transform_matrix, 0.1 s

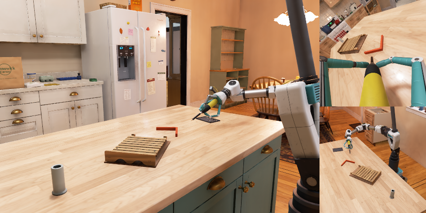R 675 -202 101, 30 81 -50, 23 -57 -79, 20, tips 0 -16 166, 14 8 166, -15 8 165. Base. Camera -186 1000 446, 69 -69 -20, -71 -71 -1
matrix: 0.926 0.234 0.296 0.675 -0.116 -0.570 0.813 -0.202 0.359 -0.788 -0.501 0.101; gripper: 0.020; thumb: 0.000 -0.016 0.166; index: 0.014 0.008 0.166; middle: -0.015 0.008 0.165
base: 0.000 0.000 0.000

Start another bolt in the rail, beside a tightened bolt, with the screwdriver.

matrix: 0.927 0.235 0.293 0.675 -0.107 -0.584 0.805 -0.188 0.360 -0.777 -0.516 0.106; gripper: 0.006; thumb: 0.000 0.003 0.153; index: -0.009 -0.006 0.148; middle: 0.010 -0.008 0.145
base: 0.000 0.005 0.000
